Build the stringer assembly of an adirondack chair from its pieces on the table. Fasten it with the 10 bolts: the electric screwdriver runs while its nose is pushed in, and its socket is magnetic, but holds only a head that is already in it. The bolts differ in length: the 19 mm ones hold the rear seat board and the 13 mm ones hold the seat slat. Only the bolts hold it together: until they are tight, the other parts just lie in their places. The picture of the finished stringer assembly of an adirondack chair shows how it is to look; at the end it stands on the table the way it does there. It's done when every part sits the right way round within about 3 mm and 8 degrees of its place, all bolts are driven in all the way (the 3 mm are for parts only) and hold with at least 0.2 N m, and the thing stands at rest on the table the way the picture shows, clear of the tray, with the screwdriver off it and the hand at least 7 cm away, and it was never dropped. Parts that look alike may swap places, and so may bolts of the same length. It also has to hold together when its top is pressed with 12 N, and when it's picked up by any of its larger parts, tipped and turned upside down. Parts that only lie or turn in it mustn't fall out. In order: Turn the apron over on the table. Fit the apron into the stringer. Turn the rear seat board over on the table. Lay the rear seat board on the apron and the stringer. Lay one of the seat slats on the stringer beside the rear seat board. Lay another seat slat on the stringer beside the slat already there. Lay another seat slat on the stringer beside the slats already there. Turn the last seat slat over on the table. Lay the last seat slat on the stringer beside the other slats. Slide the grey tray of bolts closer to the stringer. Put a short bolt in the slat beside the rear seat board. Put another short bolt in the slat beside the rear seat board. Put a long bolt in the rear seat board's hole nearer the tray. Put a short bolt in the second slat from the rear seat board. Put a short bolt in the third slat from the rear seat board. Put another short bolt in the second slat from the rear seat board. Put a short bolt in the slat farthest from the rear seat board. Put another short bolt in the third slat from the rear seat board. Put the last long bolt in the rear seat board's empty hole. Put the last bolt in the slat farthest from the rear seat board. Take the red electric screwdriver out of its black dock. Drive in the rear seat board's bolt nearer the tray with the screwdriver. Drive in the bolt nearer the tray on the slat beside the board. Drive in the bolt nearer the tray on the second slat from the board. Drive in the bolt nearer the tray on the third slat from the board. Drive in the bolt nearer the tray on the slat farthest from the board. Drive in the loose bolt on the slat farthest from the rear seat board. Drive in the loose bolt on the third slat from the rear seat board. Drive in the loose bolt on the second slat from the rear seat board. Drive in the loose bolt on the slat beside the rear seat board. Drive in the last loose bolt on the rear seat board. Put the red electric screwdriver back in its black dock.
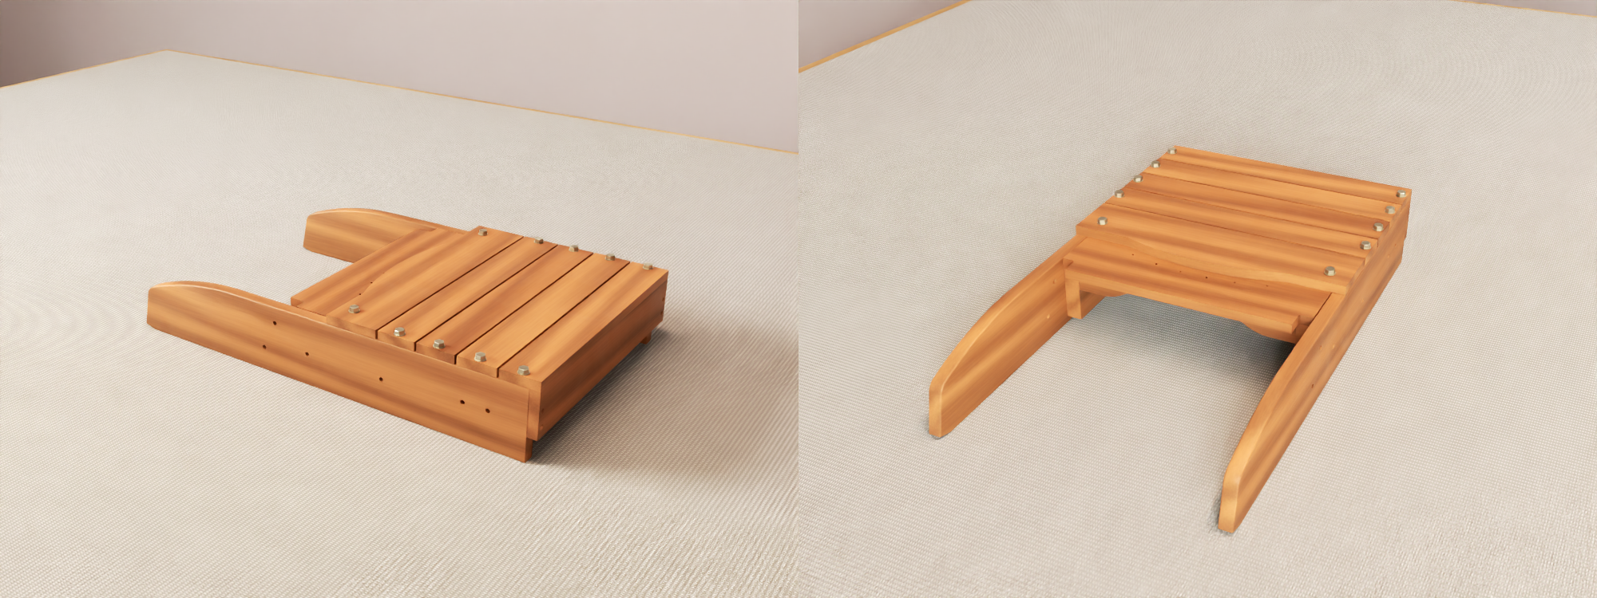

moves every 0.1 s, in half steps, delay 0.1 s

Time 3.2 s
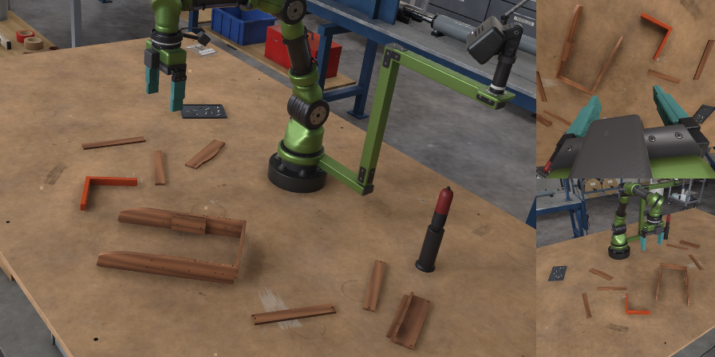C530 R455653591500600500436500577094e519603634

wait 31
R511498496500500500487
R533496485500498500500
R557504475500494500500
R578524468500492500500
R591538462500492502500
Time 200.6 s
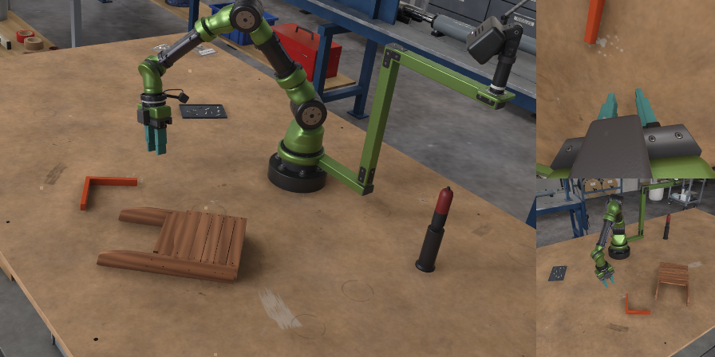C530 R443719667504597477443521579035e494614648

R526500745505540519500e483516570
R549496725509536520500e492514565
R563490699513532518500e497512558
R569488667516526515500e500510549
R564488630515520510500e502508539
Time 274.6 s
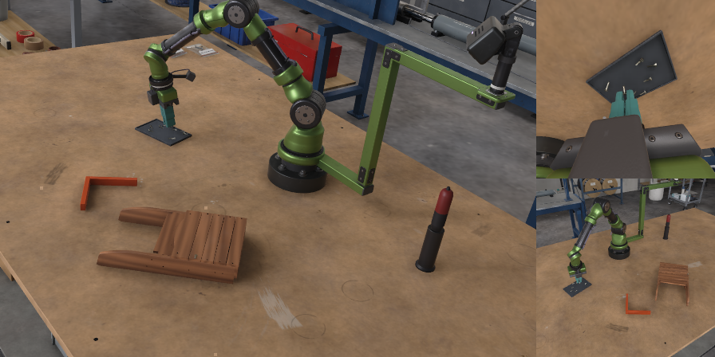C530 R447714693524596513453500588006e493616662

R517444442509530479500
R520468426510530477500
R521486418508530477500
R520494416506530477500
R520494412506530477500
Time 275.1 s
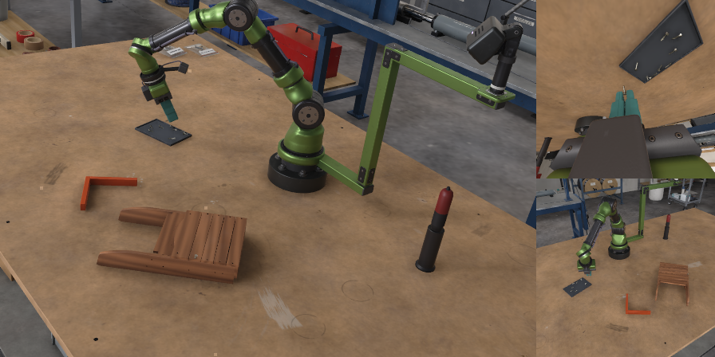C530 R451707675544589511476500597006e491617652

R521494408504530476500
R521494406502532476500
R521496408500532476500
R518496410500530476500
R518498412498530477500
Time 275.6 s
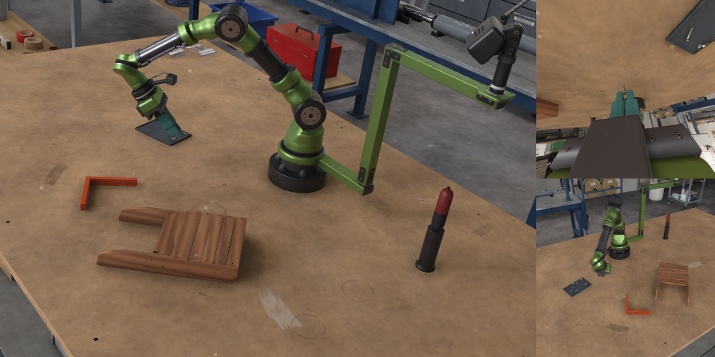C530 R457705647565575496508499600006e487622645

R520498414496530477500
R520496416496530477500
R521496418494530477500
R523496419494530477500
R527498417491530478500
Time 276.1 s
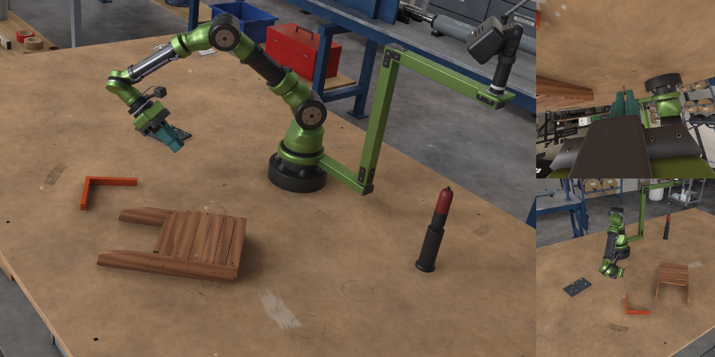C530 R463705624576559472535499594006e483626641

R529498420489530478500e501504478
R527496421489532480500
R526494423489532480500
R528496427487530480500
R529498430487530482500
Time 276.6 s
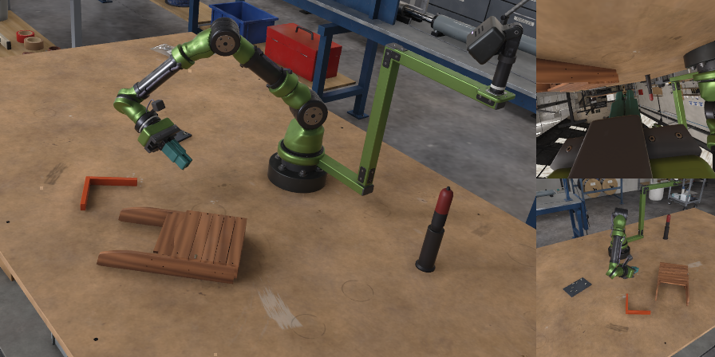C530 R470704605574542447558500581006e484627635

R530498428484530483500
R532496428484530483500
R535496431484530483500
R535496431482530485500
R535498431480530487500
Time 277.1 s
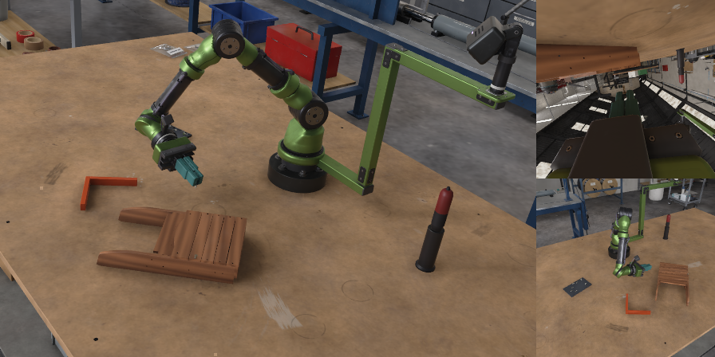C530 R479703586561521423578500562006e487626629

R535504435482530487500
R530514442483526489500e499518469
R521520457485522492500
R512522478
R503520492498504500500
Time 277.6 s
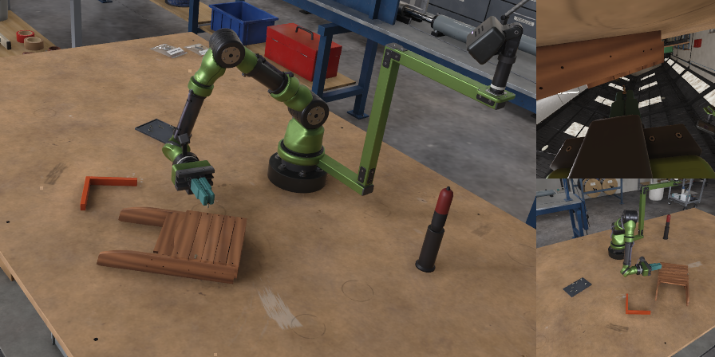C530 R486707573544505410590500544006e486630623

R500512500
hold
hold
R500500500
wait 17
R498502502
R496504501
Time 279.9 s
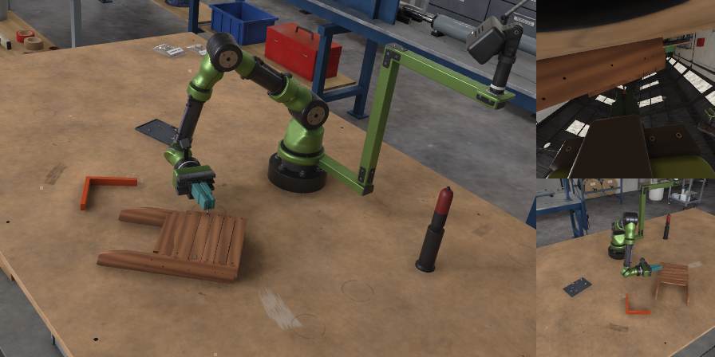C530 R486708573544505410590500544006e485632623

R498504502
R500504500
R500506500
hold
R500504500
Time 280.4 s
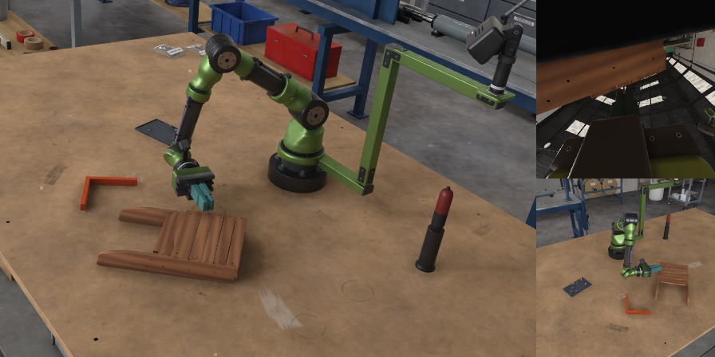C530 R486710573544505410590500544006e484633623

hold
R498502500
hold
hold
hold
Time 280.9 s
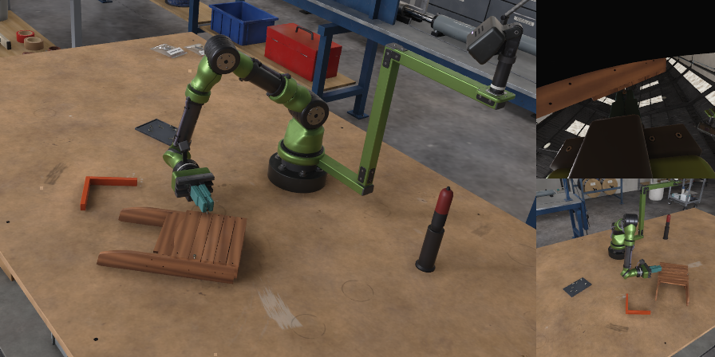C530 R485710573544505410590500544006e484633623

hold
hold
hold
hold
hold
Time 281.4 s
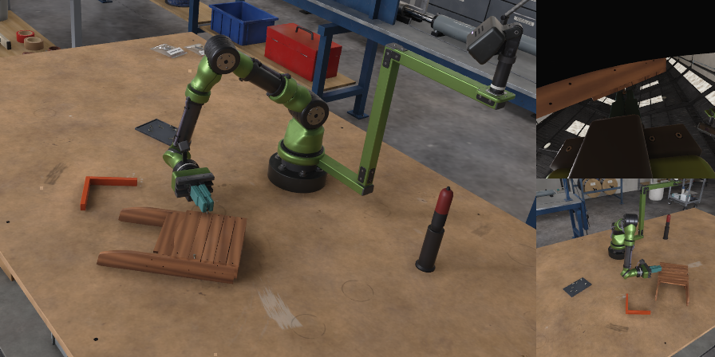C530 R485710573544505410590500544006e484633623

hold
hold
hold
hold
hold
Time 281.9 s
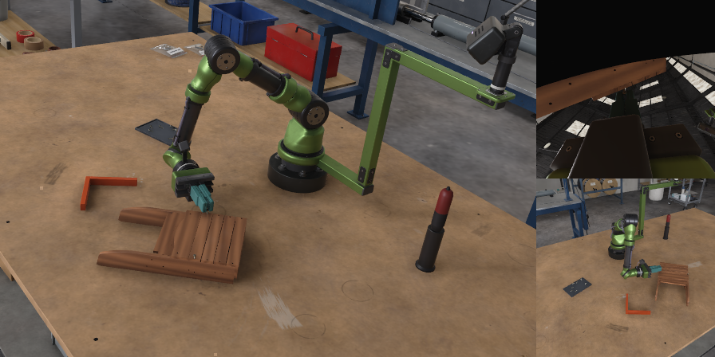C530 R485710573544505410590500544006e484633623

hold
hold
hold
hold
hold
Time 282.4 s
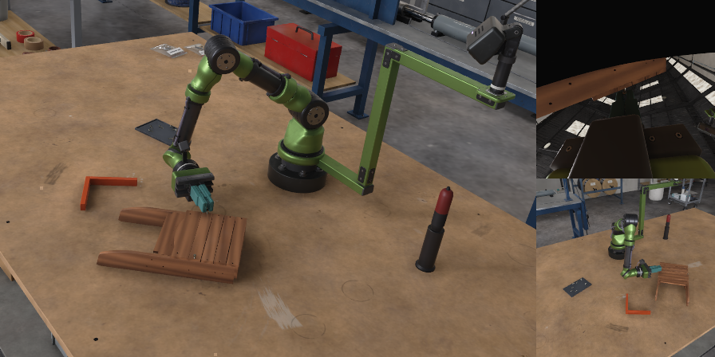C530 R485710573544505410590500544006e484633623

hold
hold
hold
hold
hold
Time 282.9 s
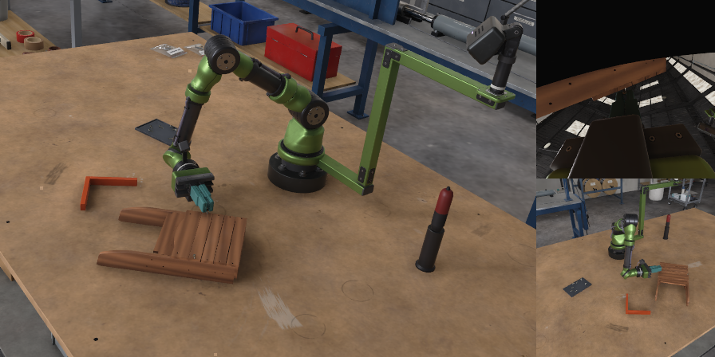C530 R485710573544505410590500544006e484633623

hold
hold
hold
hold
hold
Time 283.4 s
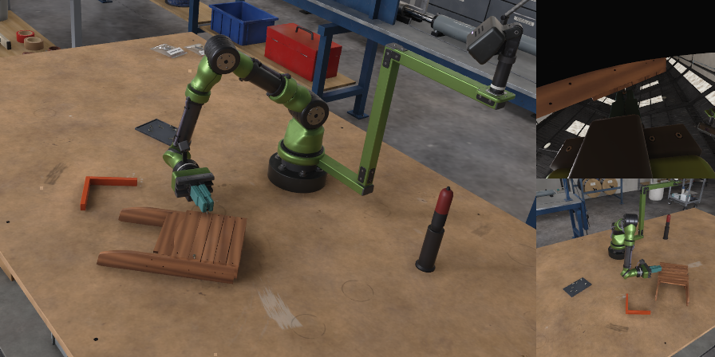C530 R485710573544505410590500544006e484633623

hold
hold
hold
hold
hold
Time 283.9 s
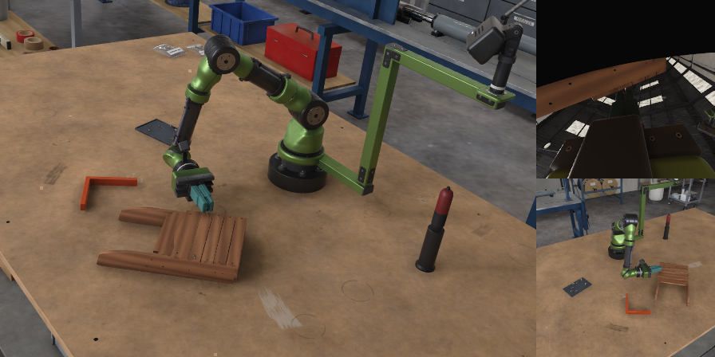C530 R485710573544505410590500544006e484633623

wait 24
R500500500500500500514
R500500500500500500505
R500502500
R502502500
R502504500
hold
R500502500
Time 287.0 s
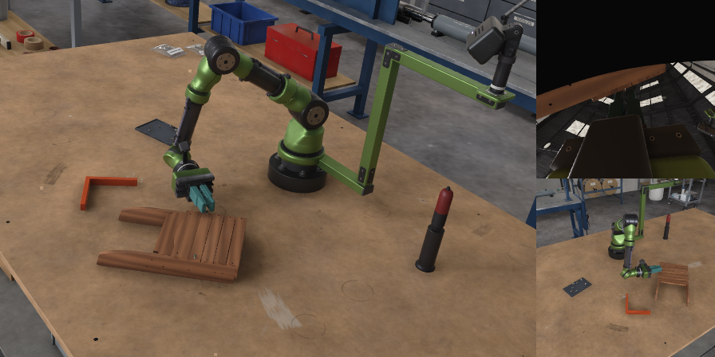C530 R486711573544505410590500544011e483634623

hold
hold
R502496498
R502490498
R500486500
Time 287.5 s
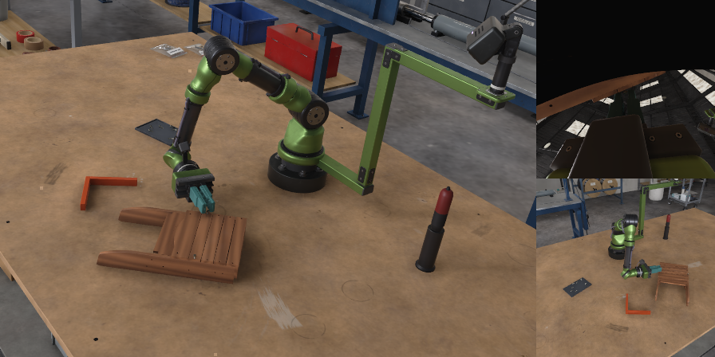C530 R486710573544505410590500544011e484633623

R494486513502498500500
R482492536509490506500
R472498558517484509500
R468504574520478511500
R467508582522476514500
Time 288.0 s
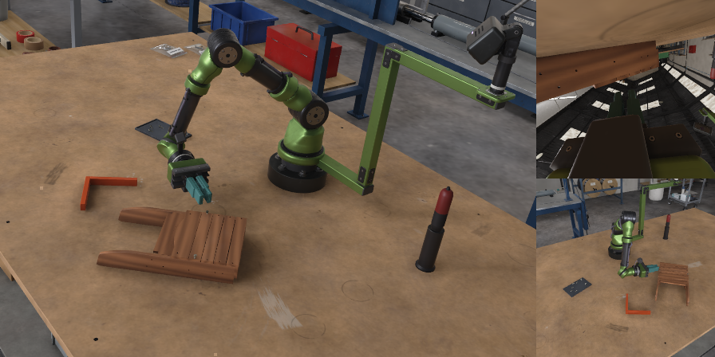C530 R481708584553517417584500554011e485629628

R464506585522476516500
R464502585521476518500
R464504585521476518500
R462506585519474519500e495500517
R458506586519474519500
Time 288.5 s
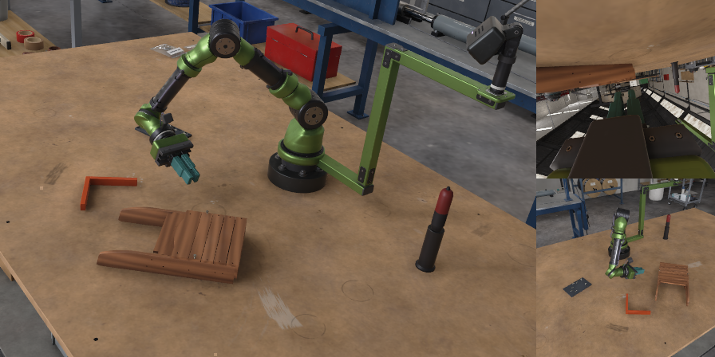C530 R471710608565542436570500571011e484627635

R458506586517476521500
R462510585517476521500
R466512586517476521500
R468510586515476523500
R468506588512474524500
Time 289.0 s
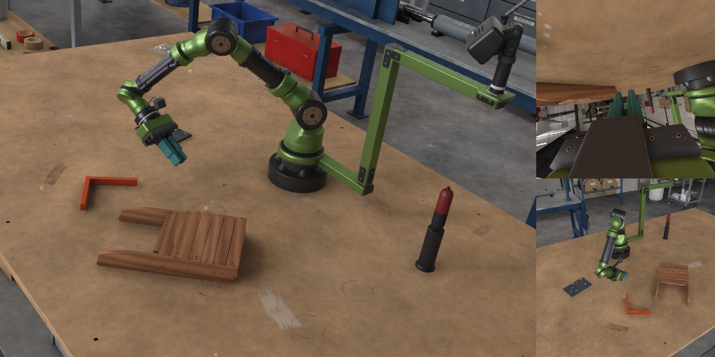C530 R460712631566563460552500585011e482628641

R466506588512474524500
R466508588512476524500
R466506588512476526500
R468506588510476526500
R468506588508476526500
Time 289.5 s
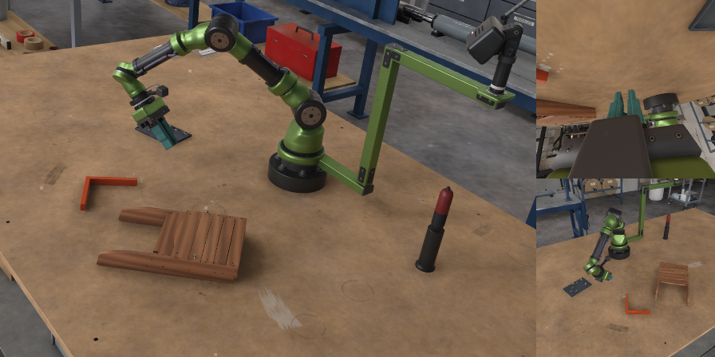C530 R451713656556581482531500595011e482626646

R467508590508476526500
R465510590506476527500
R463512589504476527500
R463512589504476527500
R470518576504478525500e501500520
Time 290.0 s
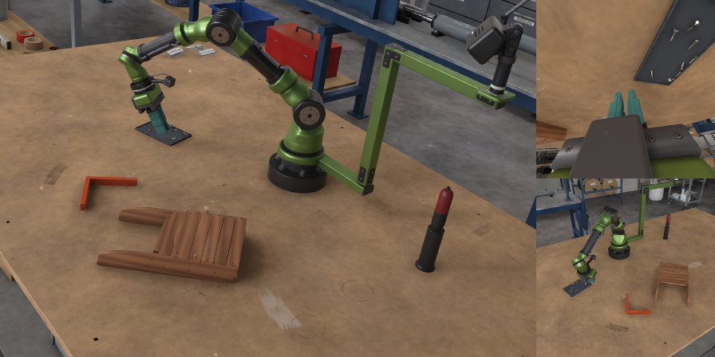C530 R442716680537593497508500600011e483626654

R480532551501484518500
R490534527500490512500
R496518510
hold
hold
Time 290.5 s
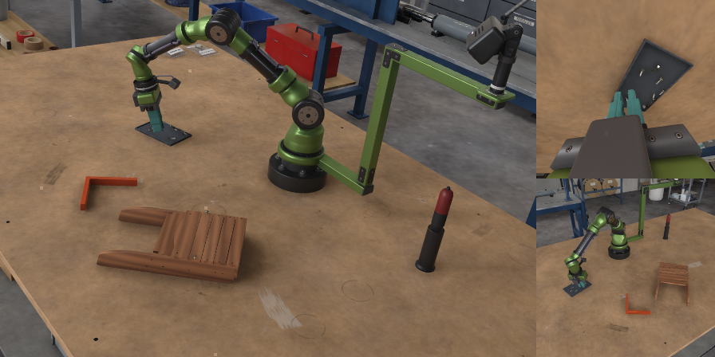C530 R439722688527596500500500600011e482627656

R500500500
hold
hold
hold
hold
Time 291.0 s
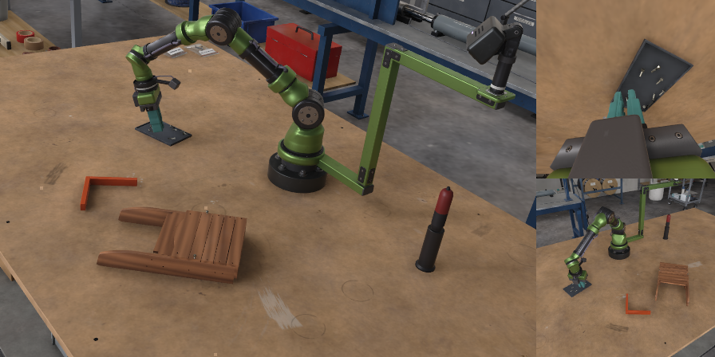C530 R439722688527596500500500600011e482627656

hold
hold
hold
hold
hold
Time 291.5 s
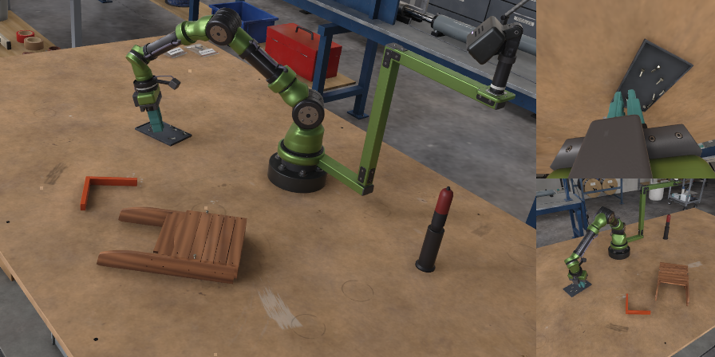C530 R439722688527596500500500600011e482627656

hold
hold
hold
hold
hold
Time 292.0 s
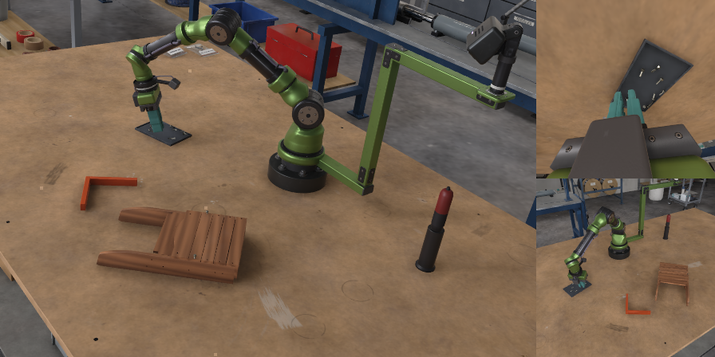C530 R439722688527596500500500600011e482627656

hold
hold
hold
hold
hold
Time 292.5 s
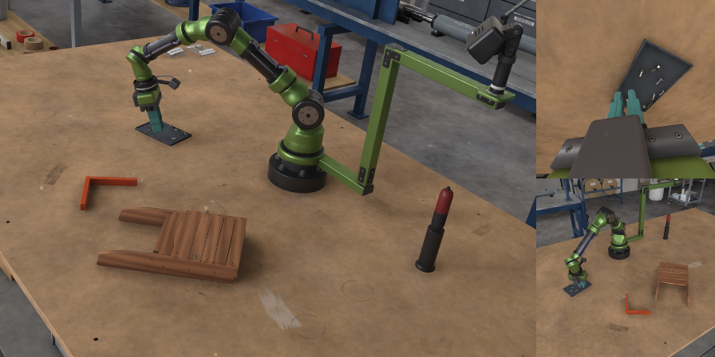C530 R439722688527596500500500600011e482627656

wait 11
R502500498
R519504497
R539508496
R551508496
R553508496
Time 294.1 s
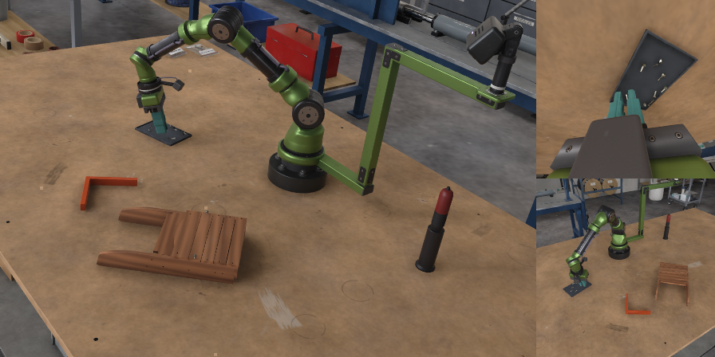C530 R445723687527596500500500600011e485623655

R547516499
R534522501
R518516501
R506508501
R500504502
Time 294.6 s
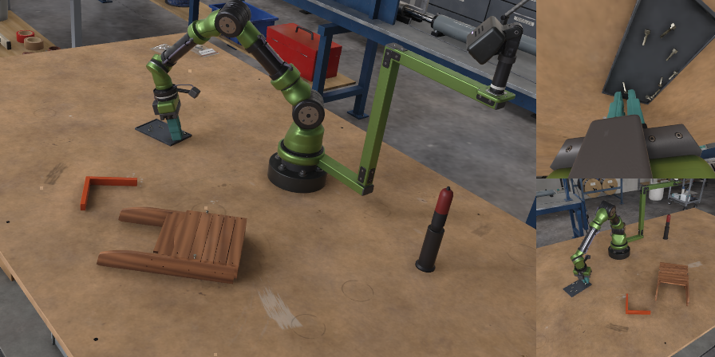C530 R454727687527596500500500600011e487621655

R500504502
R500504502
R500506502
R500504502500500500489
hold
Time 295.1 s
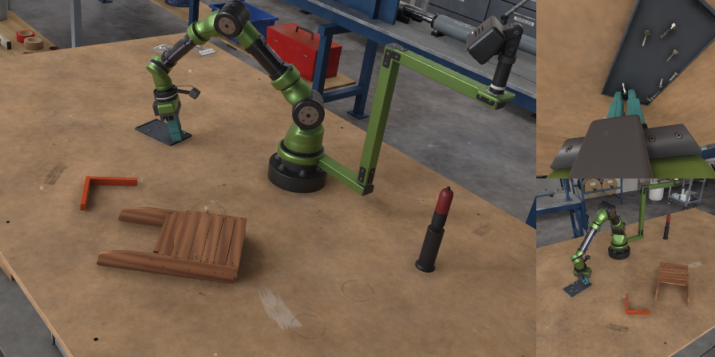C530 R454727687527596500500500600011e487621655

R500504502502500500500
hold
hold
hold
hold
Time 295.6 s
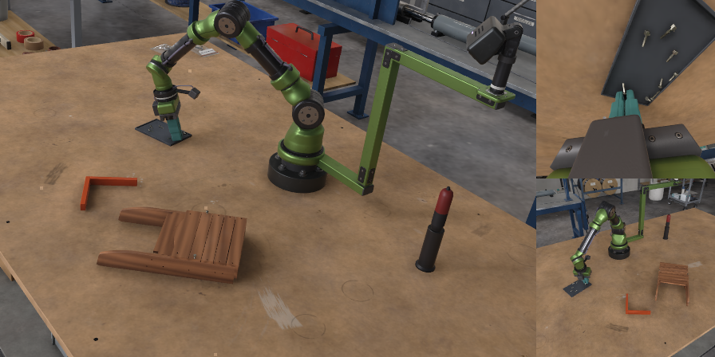C530 R453727687527596500500500600006e487621655

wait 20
R500494498500502498500
R500464498499506492500
R497432491500512488500
R500420474499520482500
R505426454498524475500
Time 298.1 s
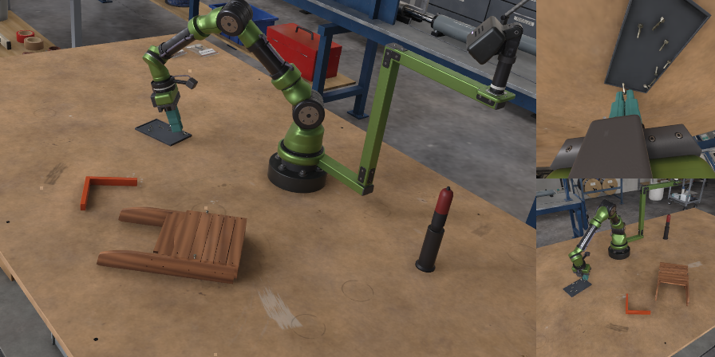C530 R454713683537593496511500599006e489619654

R510446439496526473500
R512466425494528473500
R515480417492528474500
R518484416492528474500
R520490414490528474500
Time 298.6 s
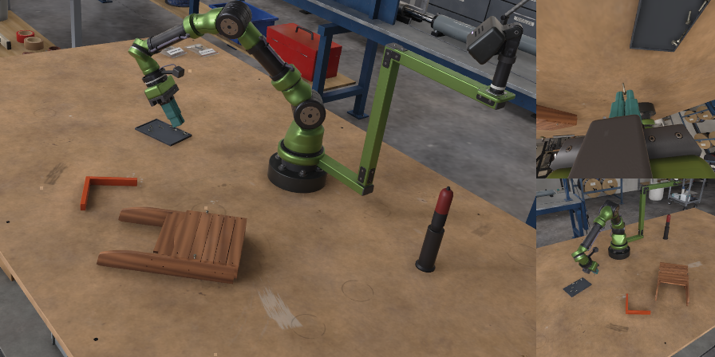C530 R457706665554582481534500594006e488620649

R518492414490526476500
R516494415488526476500
R514494415485528477500
R516494415485528477500
R515496417485528477500
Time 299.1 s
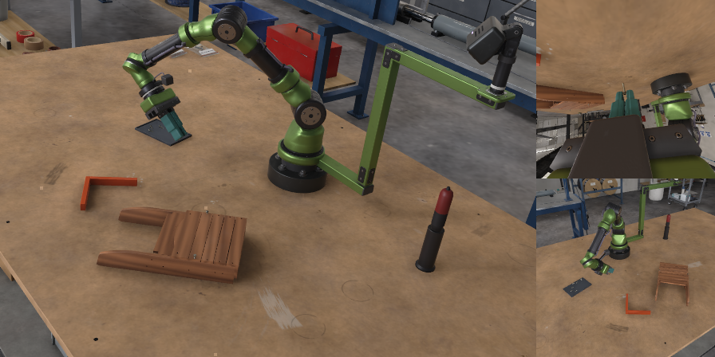C530 R461704641562566457557500582006e486622646

R515496417483528479500
R514496415483528481500
R511498417482526483500e498508475
R511498421480526483500
R513498421479528482500
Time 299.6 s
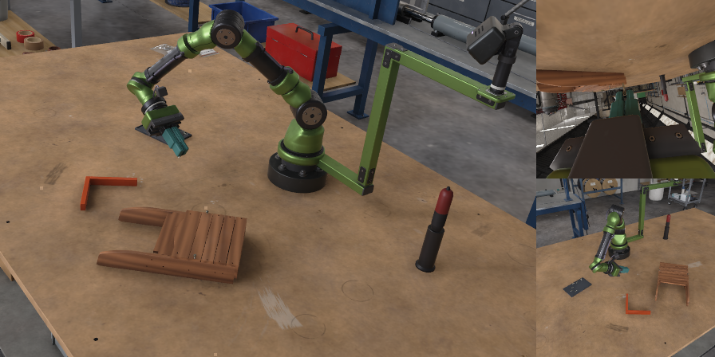C530 R465703617557543430577500563006e485624641

R513498421478528484500
R513496421478528486500
R514496423478528486500
R518498426478526488500
R518498426478526488500
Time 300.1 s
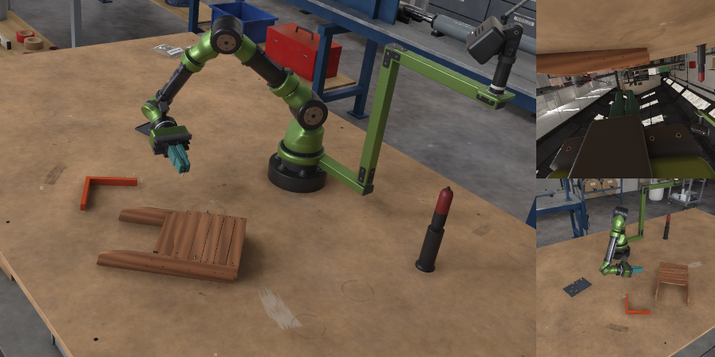C530 R469702595541520411591500542006e485625635

R518498428477528490500
R518498428475528492500e499514467
R518498426475526492500
R518502428475526494500
R516512440478524497500
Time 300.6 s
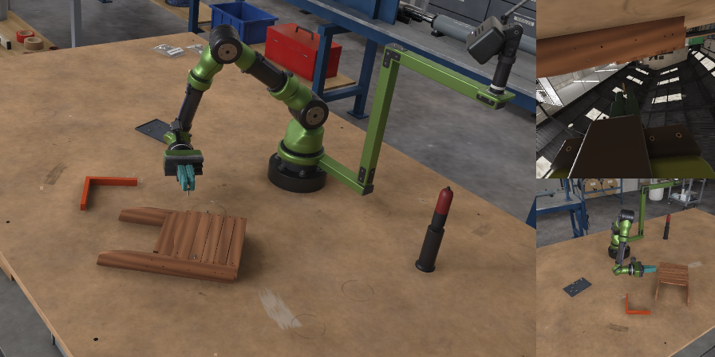C530 R474703576518495402598500518006e485630627

R511522457484520497500
R506524477490510498500
R501520492
R500510500
hold
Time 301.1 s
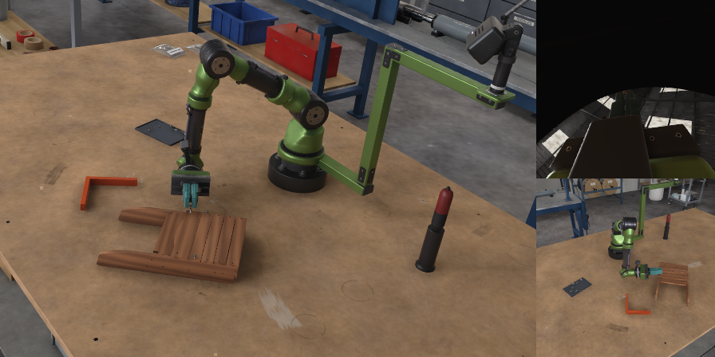C530 R475707571511489401599500511006e481637624

R500500500
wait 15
R498500502
R498502502
R500504502
R500504500
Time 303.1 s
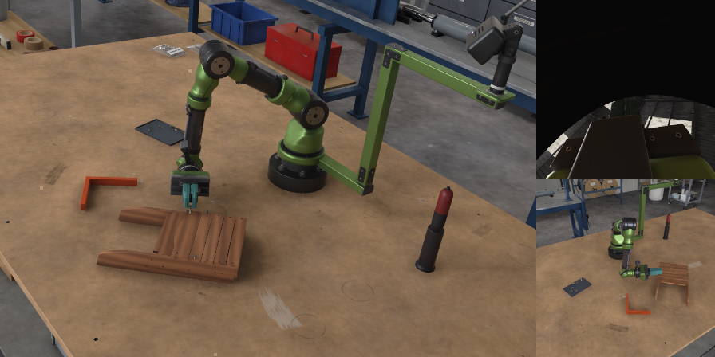C530 R475708571511489401599500511006e480637624

R498506500
hold
R500504500
R500504500500502500500
hold
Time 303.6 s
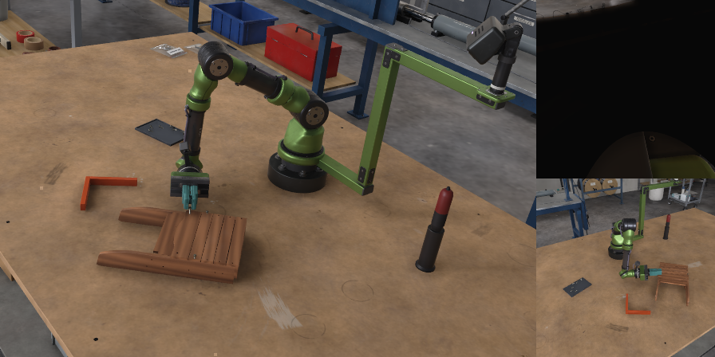C530 R475709571511489401599500511006e480638624

hold
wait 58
R498500500500500500515
R500500500500500500505
R500502500
hold
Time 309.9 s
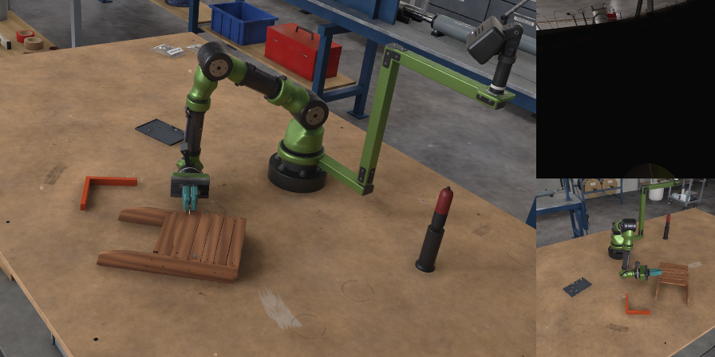C530 R475709571511489401599500511020e480638624

hold
hold
R500502500
hold
hold
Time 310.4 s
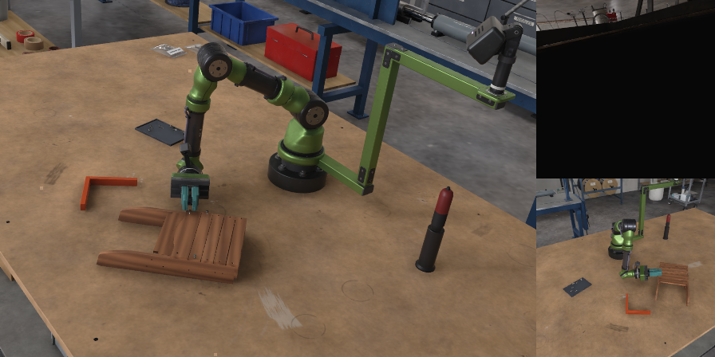C530 R475709571511489401599500511011e480639624

hold
R500498500
R500494500
R502490500
R502486500
R500478500502500500500
R496466501510502502500
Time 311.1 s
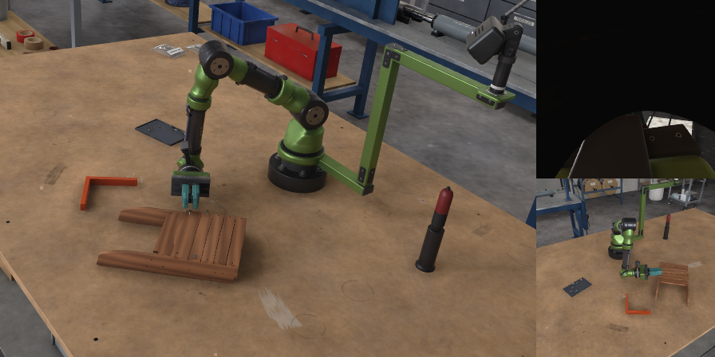C530 R475706571511490401599500511011e482635624

R496466501520502501500
R496482501530504503500
R491496503534504503500
R489500504536504502500
R489502504538506502500
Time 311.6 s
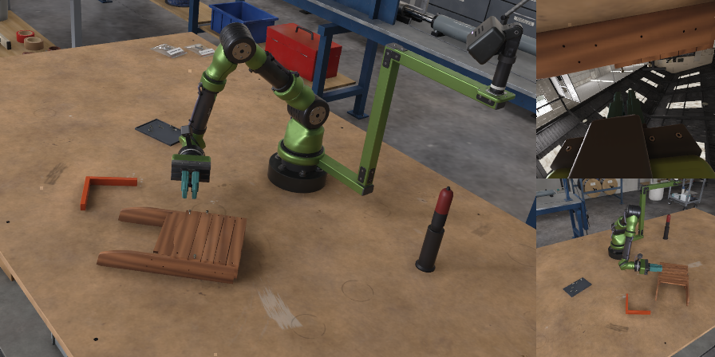C530 R473702572507517402600500508011e498621619

R489502504538506502500
R489502504538506502500e565466488
R489504504538506502500
R491504505536506502500
R489504506536506500500
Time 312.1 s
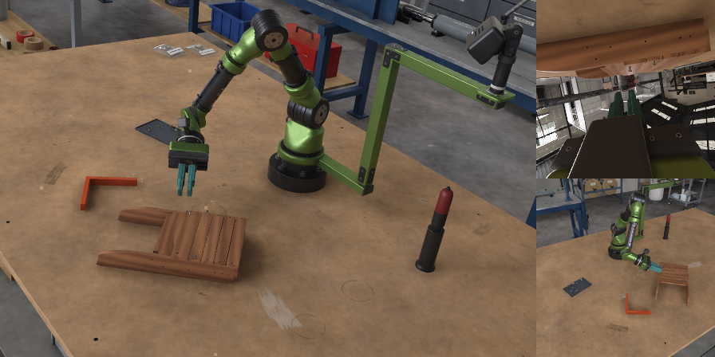C530 R470702573502547412600500502011e515611617

R489504506538506500500
R489504506538506500500
R491504507538506500500
R491504507536504500500
R489504506537506498500
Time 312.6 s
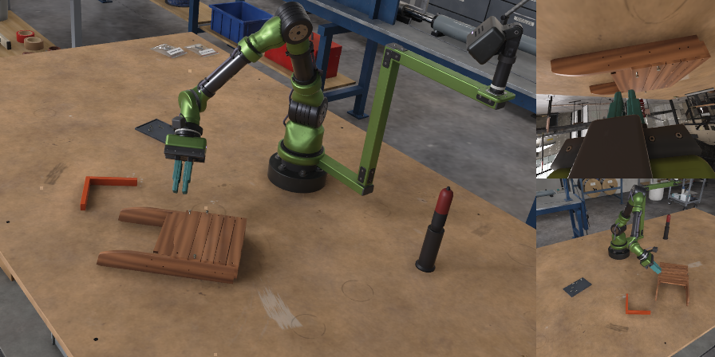C530 R467703575498577436600500497011e526607617

R487506506539506498500
R487508508539506498500
R488506510537508498500e521522457
R487506516535512497500
R486506526531518497500
